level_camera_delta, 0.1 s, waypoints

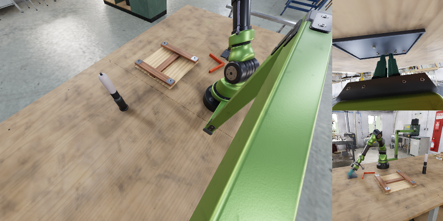R 482 501 744, 36 72 59, -86 0 51, 10. Camera 527, 0 88 47, 100 0 0

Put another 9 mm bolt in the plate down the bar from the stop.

R499504499501500500500
